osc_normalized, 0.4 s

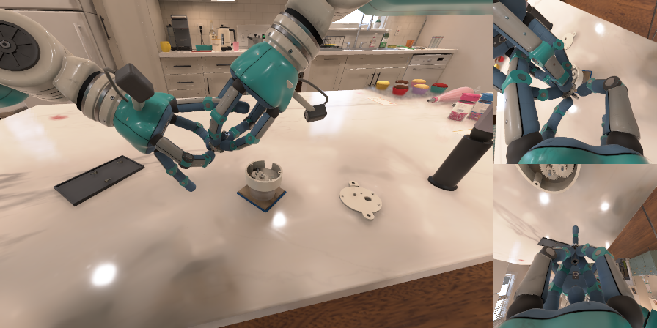R 402 7 147, 0 61 -80, -71 56 43, 6, tips 0 -10 123, 10 0 123, 0 9 124, -9 0 123. L 400 22 123, 0 -83 -56, -100 0 0, 14, tips 0 14 111, 80 0 120, 0 -13 111, -81 0 119. Base. Head -5 35. Camera 165 -7 264, 82 -7 -57, -8 -100 0

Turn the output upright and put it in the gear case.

[0.000, 0.000, 0.000, 0.000, 0.000, 0.000, 1.00, 0.000, 0.000, 0.000, 0.000, 0.000, 0.000, 0.000, 0.000, 0.000, 0.000, 0.000, 0.000, 0.000, 0.020, 0.007, 0.000, 0.000, 0.000, 0.72, 0.000, 0.000, 0.000, 0.045, 0.000, -0.032, 0.000, 0.000, 0.000, -0.040, 0.000, -0.032, 0.000, 0.000, 0.000, 0.000, 0.000]
